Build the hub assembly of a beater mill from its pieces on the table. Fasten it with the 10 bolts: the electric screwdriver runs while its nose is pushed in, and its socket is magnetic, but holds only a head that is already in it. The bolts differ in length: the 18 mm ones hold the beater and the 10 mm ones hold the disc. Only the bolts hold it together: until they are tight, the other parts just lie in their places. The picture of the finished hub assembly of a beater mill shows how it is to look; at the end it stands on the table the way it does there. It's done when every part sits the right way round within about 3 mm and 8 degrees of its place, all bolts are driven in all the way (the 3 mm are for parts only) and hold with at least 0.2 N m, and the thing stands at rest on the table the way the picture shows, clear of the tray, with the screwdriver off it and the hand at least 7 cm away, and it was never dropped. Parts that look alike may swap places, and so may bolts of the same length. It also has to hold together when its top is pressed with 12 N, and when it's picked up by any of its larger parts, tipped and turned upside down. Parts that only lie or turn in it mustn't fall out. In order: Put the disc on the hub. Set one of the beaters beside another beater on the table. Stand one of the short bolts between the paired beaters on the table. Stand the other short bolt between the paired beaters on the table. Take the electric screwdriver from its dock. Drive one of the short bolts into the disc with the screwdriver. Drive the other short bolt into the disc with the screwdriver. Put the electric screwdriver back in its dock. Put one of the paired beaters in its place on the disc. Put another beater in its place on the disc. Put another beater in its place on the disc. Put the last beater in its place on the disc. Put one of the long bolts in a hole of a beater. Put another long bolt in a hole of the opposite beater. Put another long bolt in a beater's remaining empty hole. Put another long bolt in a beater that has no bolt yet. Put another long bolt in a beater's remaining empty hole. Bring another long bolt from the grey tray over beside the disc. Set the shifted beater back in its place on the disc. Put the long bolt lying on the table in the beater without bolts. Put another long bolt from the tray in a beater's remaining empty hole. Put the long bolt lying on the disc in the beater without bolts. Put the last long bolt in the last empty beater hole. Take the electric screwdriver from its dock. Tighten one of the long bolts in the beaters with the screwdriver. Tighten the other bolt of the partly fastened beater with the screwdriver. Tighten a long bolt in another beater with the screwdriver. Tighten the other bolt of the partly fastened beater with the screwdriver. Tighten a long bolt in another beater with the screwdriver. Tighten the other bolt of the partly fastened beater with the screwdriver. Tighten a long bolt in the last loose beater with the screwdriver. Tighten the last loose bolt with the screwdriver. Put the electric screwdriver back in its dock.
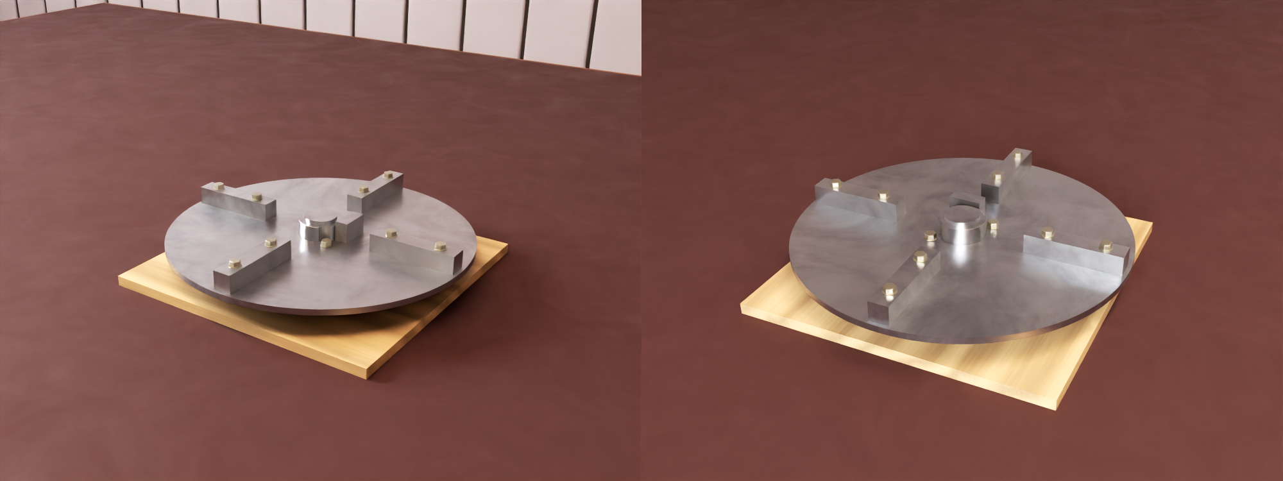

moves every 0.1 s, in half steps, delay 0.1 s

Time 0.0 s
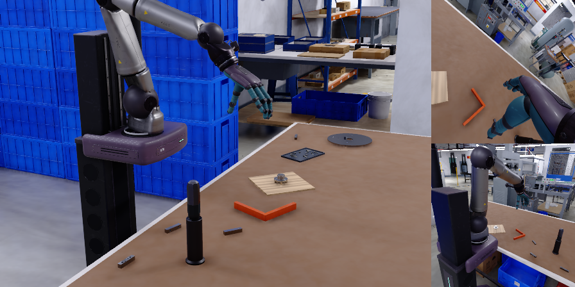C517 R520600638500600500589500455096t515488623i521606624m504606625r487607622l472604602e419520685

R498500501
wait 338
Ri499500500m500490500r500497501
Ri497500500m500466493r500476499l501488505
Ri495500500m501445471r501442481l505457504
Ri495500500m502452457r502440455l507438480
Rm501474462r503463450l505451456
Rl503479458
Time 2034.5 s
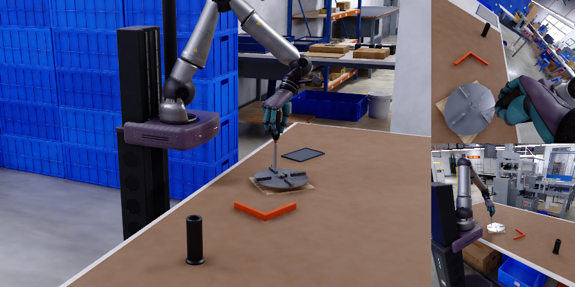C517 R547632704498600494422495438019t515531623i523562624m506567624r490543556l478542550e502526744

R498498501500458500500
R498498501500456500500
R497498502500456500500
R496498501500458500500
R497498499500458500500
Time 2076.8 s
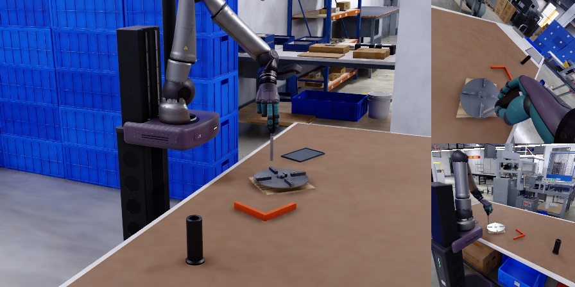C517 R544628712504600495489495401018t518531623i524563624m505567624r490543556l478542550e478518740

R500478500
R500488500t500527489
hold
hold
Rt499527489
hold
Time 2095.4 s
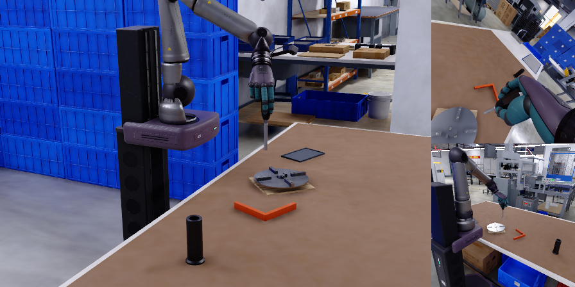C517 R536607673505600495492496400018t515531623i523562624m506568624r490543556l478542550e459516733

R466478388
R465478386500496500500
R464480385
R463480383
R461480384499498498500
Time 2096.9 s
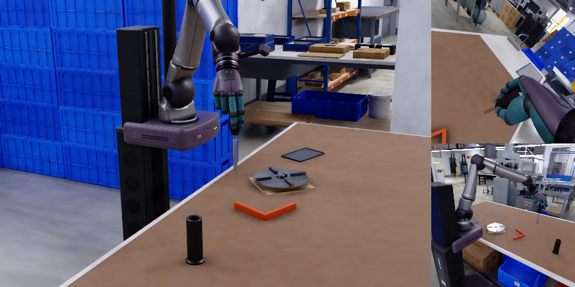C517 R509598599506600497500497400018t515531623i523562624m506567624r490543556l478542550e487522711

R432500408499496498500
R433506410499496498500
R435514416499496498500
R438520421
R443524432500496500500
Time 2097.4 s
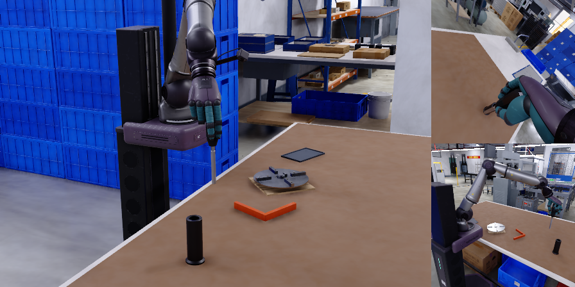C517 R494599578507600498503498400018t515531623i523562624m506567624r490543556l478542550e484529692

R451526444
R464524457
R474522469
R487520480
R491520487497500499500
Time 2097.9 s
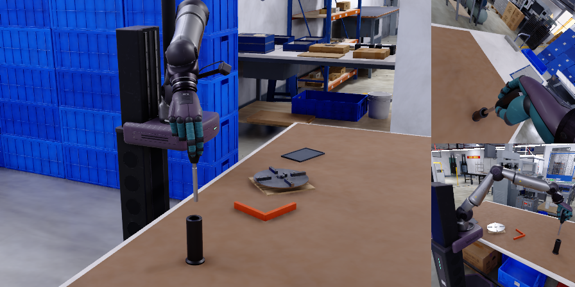C517 R484605565507600499505498400018t515531623i523562624m506567624r490543556l478542550e479536679

R493516493
R493512497
Rt500526490
hold
hold
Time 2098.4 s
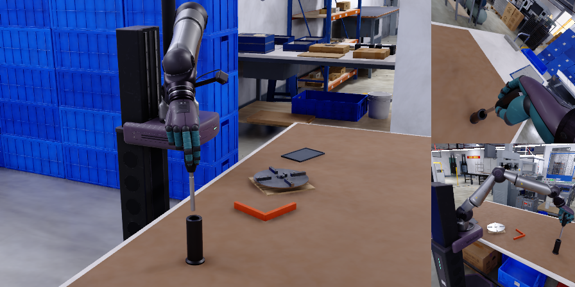C517 R483609562507600498505497400018t515531623i523562624m506567624r490543556l478542550e479538677

hold
hold
Rt501526489
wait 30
R499498503
R501506504
R502518506
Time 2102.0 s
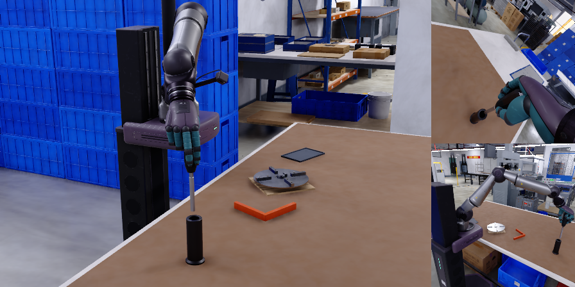C517 R483609562507600498505497400018t515531623i523562624m506568624r490543556l478542550e479538677

R503538508t502526490
R503554508
R499570506
R498576504
R497578502
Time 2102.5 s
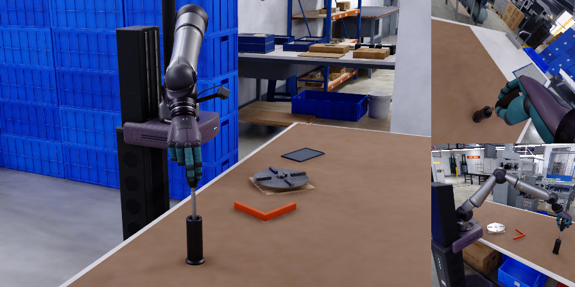C517 R483621563507600498505497400018t515531624i523562624m506567624r490543556l478542550e479540675

R498576504
R497566502500500500500
R498556504
R499540503
R499526503t501526489
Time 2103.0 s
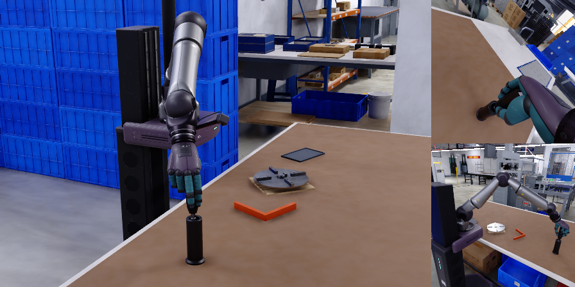C517 R483637563507600498505498400018t515531624i523562624m506567624r490543556l478542550e478545670

R499514503
R498506504
hold
hold
hold
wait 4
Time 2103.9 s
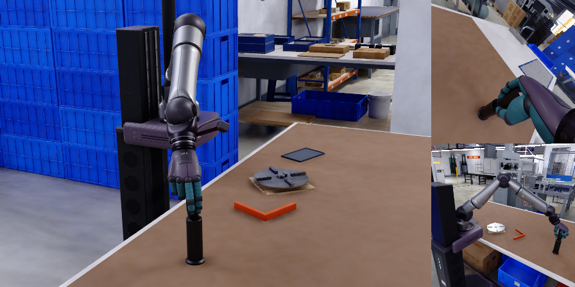C517 R483640563507600498505497400018t515531623i523562624m506568624r490543556l478542550e477546669

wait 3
R499500503
R499504503
R499508503
R498508504t500517494i500495498m500488495
R498506504t500504499i500499500m500497499
Rt500498500i500501500m500501500
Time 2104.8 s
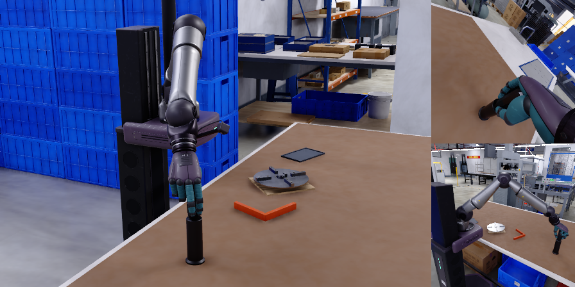C517 R484641563507600498505497400019t515531623i523563624m506568624r490543556l478542550e477547668

Rt500496500i499503500m500503500
Ri499503500m500503500
hold
Rt499490500i500509500m500508500r500499502l500499501
Rt499487501i501515501r500497503l500499503
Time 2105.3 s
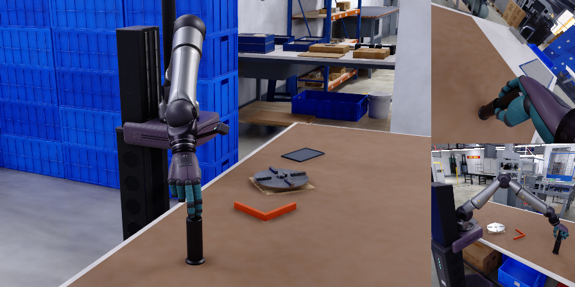C517 R483642563507600498505497400027t516527623i522567625m506572625r490543556l478542550e477547668

Ri501512501r500498506l501498506
Ri501505500r500499504l500499504
Rm500501501
Rr500500502l500500502
R499494503t500499500i500501500m500501500
R498484504m500501500r500500502
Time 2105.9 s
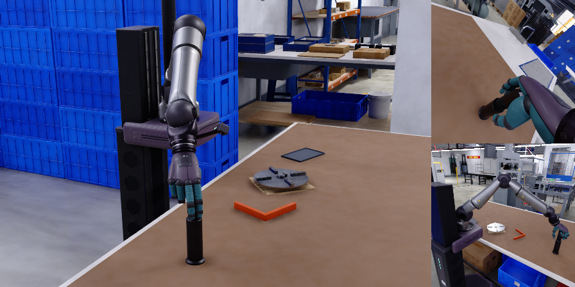C517 R483642563507600498505497400050t515514624i524579625m506580625r490540562l478540556e477547668

R498468504r500500502l500500502
R498444504r500500502
R499424503r500500502
R499416503l501499501
R501420502
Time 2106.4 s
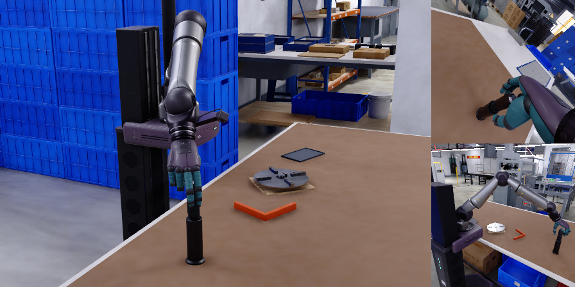C517 R483632564507600498505497400051t514514624i524580625m506580625r490540565l478540559e478544671

R499432503
R501444502e510488515
R499460503
R501472502
hold
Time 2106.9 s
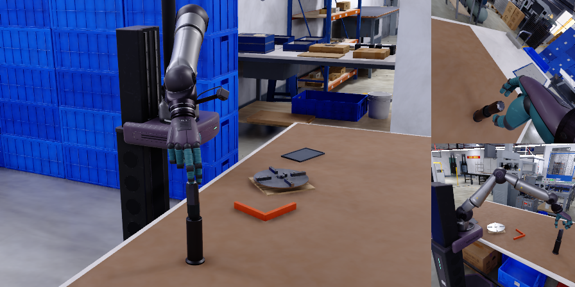C517 R483619564507600498505497400051t514514624i524580625m506580625r490540566l479539559e479540675

hold
hold
hold
hold
hold
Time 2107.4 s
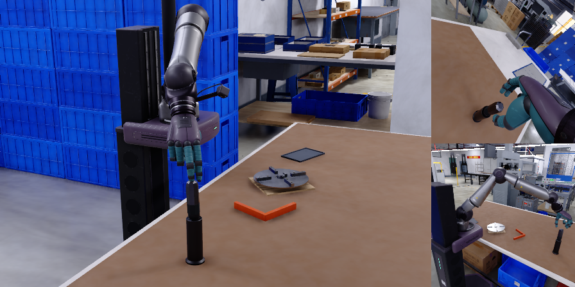C517 R484618563507600498505497400051t514514624i524580625m506580625r490540566l479539559e479540676

hold
hold
hold
hold
hold
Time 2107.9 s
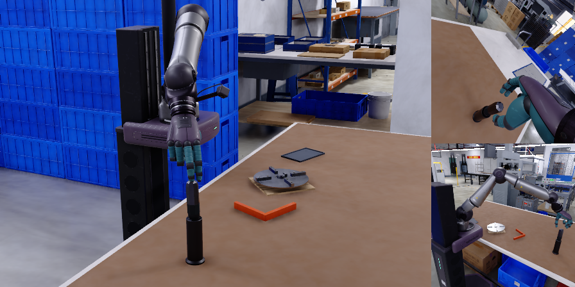C517 R484618563507600498505497400051t514514624i524580625m506580625r490540566l479539559e479540676

done
